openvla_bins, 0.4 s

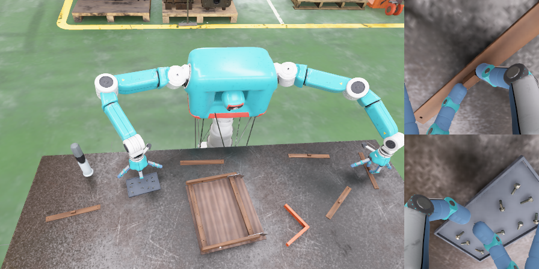R -289 181 1239, -5 66 75, 31 73 -61, 9, tips 0 -11 111, 97 0 108, 0 11 111, -96 0 108. L 853 171 1338, -5 65 76, 3 -76 65, 19, tips 0 16 123, 96 0 109, 0 -17 123, -96 0 109. Base. Camera 1105, 4 -65 -76

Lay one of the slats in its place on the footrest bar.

128 128 128 128 128 128 19 128 128 128 128 128 128 128 128 128 128 128 128 128 128 128 128 128 128 0 128 122 125 126 128 129 128 136 124 130 128 129 128 128 128
